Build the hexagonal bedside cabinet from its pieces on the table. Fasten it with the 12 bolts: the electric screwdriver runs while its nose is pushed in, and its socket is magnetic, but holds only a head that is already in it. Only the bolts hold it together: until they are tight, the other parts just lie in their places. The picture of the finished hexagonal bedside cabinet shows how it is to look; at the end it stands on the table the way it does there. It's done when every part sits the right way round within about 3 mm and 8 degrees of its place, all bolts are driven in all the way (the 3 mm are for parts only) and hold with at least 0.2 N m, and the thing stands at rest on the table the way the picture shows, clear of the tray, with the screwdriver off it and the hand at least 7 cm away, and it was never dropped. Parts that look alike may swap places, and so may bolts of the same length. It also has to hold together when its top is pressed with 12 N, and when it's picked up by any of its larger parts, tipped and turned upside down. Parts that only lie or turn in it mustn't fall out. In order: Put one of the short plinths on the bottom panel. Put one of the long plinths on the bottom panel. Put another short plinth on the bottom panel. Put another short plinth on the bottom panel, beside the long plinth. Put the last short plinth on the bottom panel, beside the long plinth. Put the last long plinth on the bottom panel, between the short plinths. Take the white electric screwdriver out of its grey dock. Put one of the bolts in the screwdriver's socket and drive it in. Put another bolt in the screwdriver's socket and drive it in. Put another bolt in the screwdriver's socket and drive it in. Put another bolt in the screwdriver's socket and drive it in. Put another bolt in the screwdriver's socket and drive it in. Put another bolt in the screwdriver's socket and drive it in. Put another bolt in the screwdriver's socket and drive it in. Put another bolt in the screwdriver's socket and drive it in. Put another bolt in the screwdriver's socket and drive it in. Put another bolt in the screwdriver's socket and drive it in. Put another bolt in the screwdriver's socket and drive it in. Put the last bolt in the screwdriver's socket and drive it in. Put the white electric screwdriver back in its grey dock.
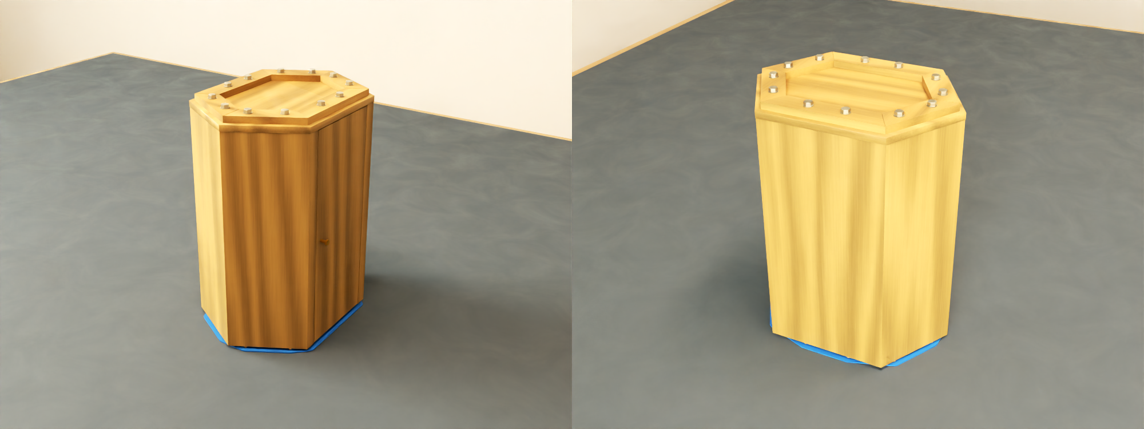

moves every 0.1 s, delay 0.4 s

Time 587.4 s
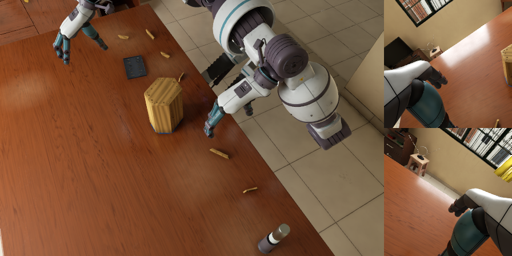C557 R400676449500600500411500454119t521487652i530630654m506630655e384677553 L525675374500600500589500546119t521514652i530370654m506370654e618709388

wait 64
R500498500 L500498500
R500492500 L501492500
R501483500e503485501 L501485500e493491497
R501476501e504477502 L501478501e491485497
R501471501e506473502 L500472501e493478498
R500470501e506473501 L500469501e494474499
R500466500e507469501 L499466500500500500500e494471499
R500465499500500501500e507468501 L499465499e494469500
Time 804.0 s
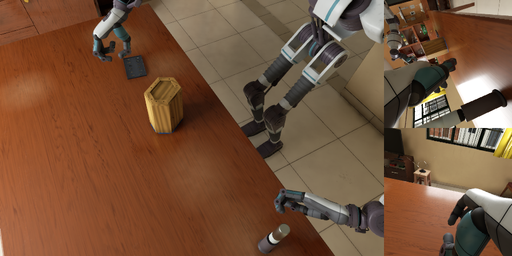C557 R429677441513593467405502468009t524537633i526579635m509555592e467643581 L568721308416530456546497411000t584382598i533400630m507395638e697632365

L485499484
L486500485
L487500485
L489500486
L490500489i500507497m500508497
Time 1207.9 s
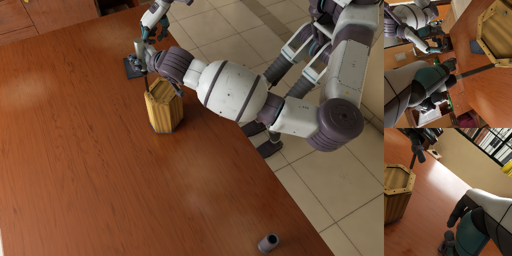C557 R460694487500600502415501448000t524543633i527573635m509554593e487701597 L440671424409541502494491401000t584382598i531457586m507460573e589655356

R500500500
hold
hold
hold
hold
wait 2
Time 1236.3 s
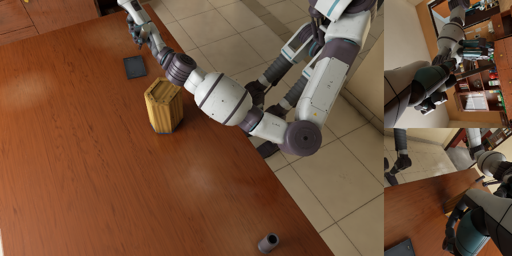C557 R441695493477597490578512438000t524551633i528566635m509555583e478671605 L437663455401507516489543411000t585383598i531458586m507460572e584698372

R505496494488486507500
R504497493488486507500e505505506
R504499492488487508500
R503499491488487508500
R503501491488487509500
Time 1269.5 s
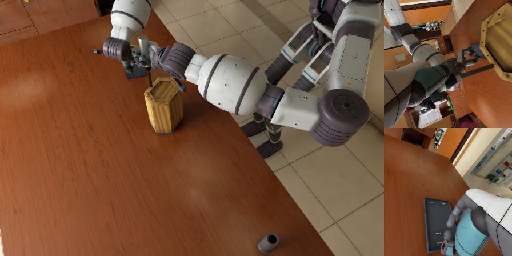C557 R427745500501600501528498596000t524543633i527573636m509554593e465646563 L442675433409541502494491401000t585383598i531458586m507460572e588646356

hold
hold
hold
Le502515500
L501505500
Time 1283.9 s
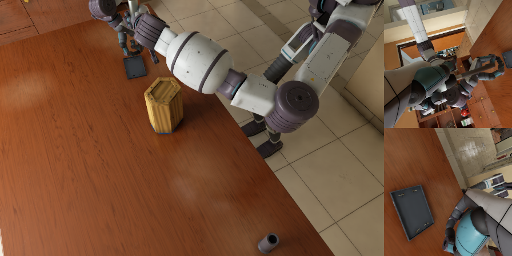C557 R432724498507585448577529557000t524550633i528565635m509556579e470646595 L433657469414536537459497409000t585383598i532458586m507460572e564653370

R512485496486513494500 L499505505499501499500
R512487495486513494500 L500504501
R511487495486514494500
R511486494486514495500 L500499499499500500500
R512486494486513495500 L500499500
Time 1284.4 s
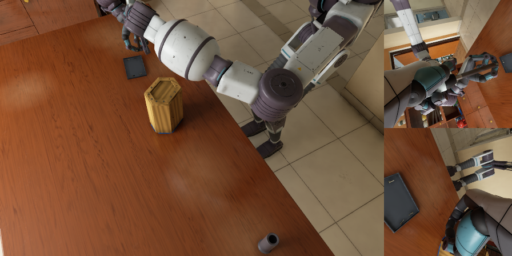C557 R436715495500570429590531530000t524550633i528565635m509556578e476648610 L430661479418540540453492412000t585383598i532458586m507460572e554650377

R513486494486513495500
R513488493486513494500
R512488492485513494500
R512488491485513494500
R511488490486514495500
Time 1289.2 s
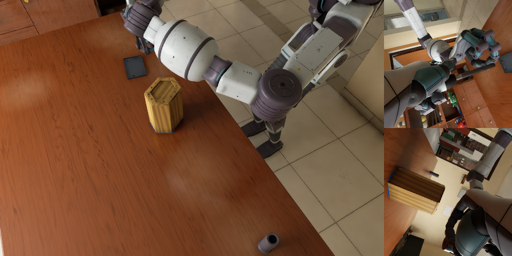C557 R446696474445514418582489444000t524550633i528565635m509556578e496668636 L430661479418540541453491412000t585383598i532458586m507460572e554650377

R500497498
R501497498
hold
R501498499
R501498500
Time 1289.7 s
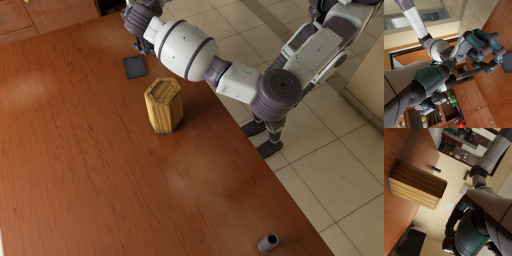C557 R444695472441514420579489440000t524550633i528565635m509556578e495669635 L430661479418540541453491412000t585383598i532458586m507460572e554650377

hold
R499499501
hold
R499500499
hold
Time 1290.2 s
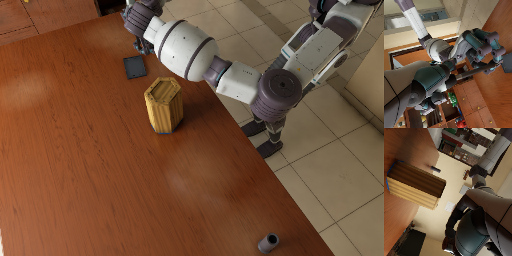C557 R444694471441514420579489440000t524550633i528565635m509556578e495668634 L430661479418540541453491412000t585383598i532458586m507460572e554650377

R501500499
R502499501
hold
R500499502500501500500
R499500501500502500500
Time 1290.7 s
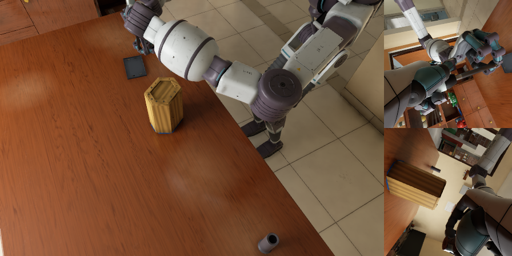C557 R444694471441514420579489440000t524550633i528565635m509556578e494668634 L430661479418540541453491412000t585383598i532458586m507460572e554650377

R498500500500504500500
R499500498500505500500
R501500498500505500500
R502500498500504500500
R503499500
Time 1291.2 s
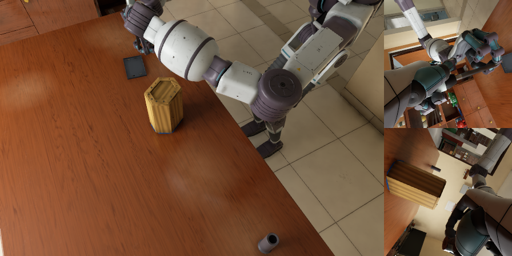C557 R444694472440514421578489439000t524550633i528565635m509556578e495668635 L430661479418540541453491412000t585383598i532458586m507460572e554650377

R502499502
R499500502500498500500
R498500501500494500500
R498500500500491500500
R498499499500491500500i500498500
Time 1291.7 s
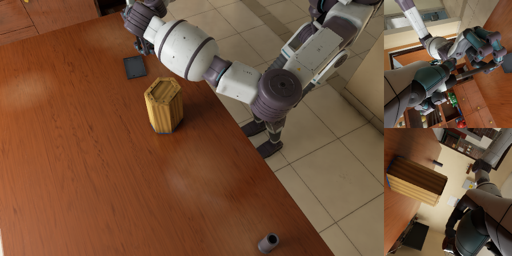C557 R444694471435514426574489433000t524550633i528565635m509556578e496670635 L430661479418540541452491412000t585383598i532458586m507460572e554650377

R499500499500492500500
R500499500500492500500
R500500501500494500500
R500499501500497500500
hold
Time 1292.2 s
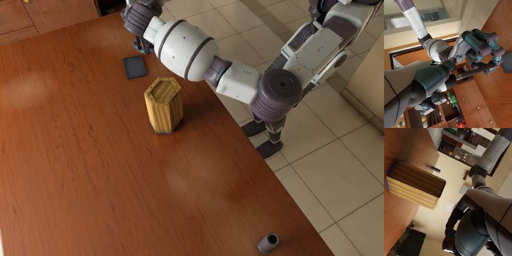C557 R444694471442514419580489441000t524550633i528565635m509556578e494668634 L430661479418540541453491412000t585383598i532458586m507460572e554650377

R500500501e499496500
hold
R500501500
hold
R500501500
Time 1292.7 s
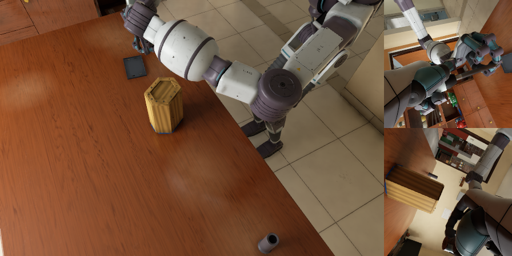C557 R444694471449513415585489448000t524550633i528565635m509556578e493667633 L430661479418540541453491412000t585383598i532458586m507460572e554650377

hold
hold
hold
hold
hold
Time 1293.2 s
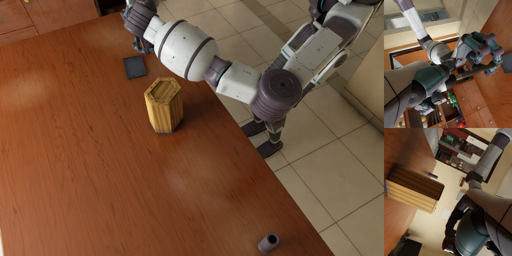C557 R444694471449514415585489448000t524550633i528565635m509556578e493666633 L430661479418540541453491412000t585383598i532458586m507460572e554650377

hold
R501500500500502500500
R502499499500508500500
R502499499500511500500
R502499500500509500500
R500499501500507500500
R500499499500506500500
R500499498500506500500
R502499498500506500500
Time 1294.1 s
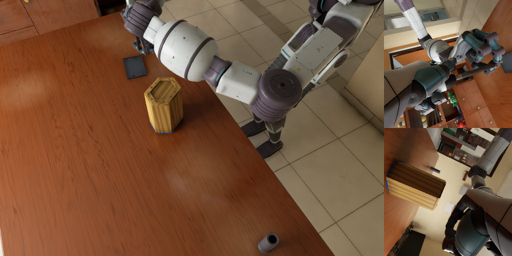C557 R444694471441514421579489439000t524550633i528565635m509556578e494667634 L430661479418540541452491412000t585383598i532458586m507460572e554650377

R502499499500505500500
R502499501
R501499501499500500500
R499500502499497500500
R498500501500495500500
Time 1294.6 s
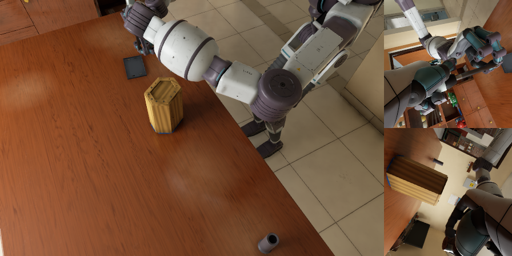C557 R444694471433514428572489431000t524550633i528565635m509556578e496670635 L430661479418540541452491412000t585383598i532458586m507460572e554650377

R498500500500492500500
R499499499500491500500
R500499499500490500500
R500499500500491500500
R500500501500491500500
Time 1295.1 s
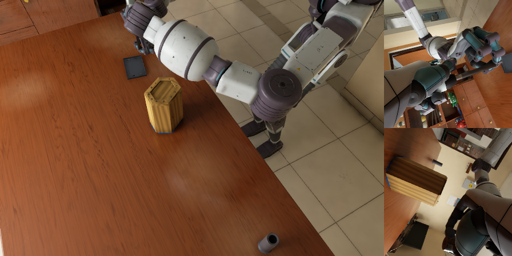C557 R444693472435514425574489434000t525550633i528565635m509556578e496670635 L430661479418540541453491412000t585383598i532458586m507460572e554650377

R500500502501493500500
R499499501501494500500t500505496
R499499501500496500500
R499499500
hold
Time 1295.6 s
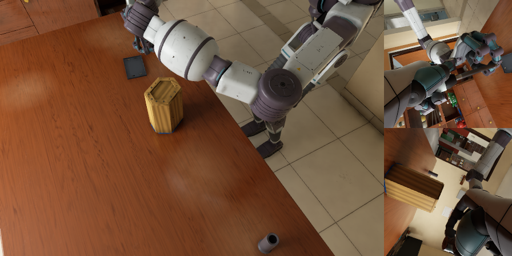C557 R444693471448513415584489447000t525550633i528565635m509556578e493667633 L430661479418540540453491412000t585383597i532458586m507460572e554650377

R500499499500501500500
hold
R500501500500501500500
Re499497500
R500502501 Le501498499
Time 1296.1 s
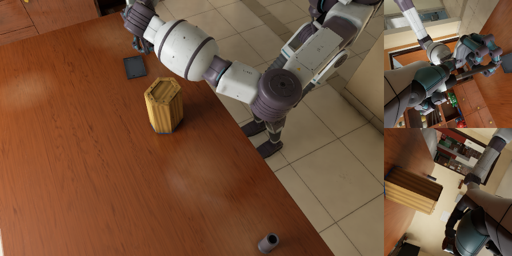C557 R444693471452513413586489451000t524550633i528565635m509556578e492666632 L430661479418540540453491412000t585383598i532458586m507460572e554650377

hold
hold
hold
hold
hold
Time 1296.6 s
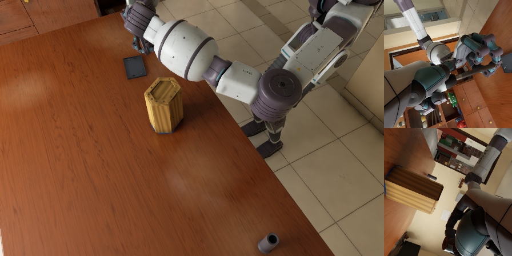C557 R444694471451513414586489450000t524550633i528565635m509556578e492666632 L430662479418540541453491412000t585383597i532458586m507460572e554650377

hold
hold
R501501500
hold
R500502500
R500502500
R500503500
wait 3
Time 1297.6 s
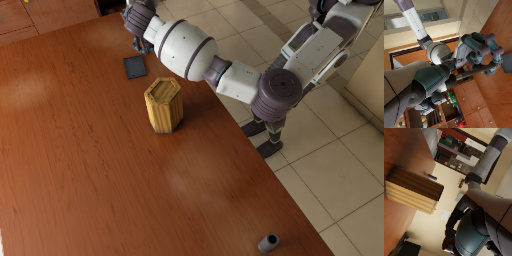C557 R444694471451513414586489450000t524550633i528565635m509556578e492666632 L430661479418540541453491412000t585383597i532458586m507460572e554650377

R501500500
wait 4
R500501500
R500502500
R500503500
R501503501
R503502502500501500500
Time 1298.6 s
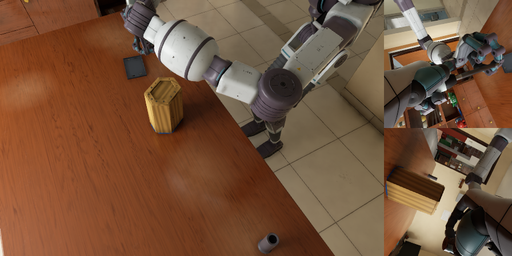C557 R444695471451513414586489450000t524550633i528565635m509556578e492666632 L430661479418540541453491412000t585383597i532458586m507460572e554650377

R504501505500503500500
R506499507501504500500
R506498508501504500500
R506497505
R504498502500501500500
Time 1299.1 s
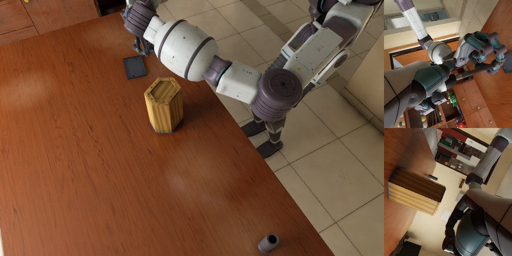C557 R444696472451513414585489449000t524550633i528565635m509556578e493667632 L430662479418540541453491412000t585383597i532458586m507460572e554650377

R501499501
hold
hold
hold
hold
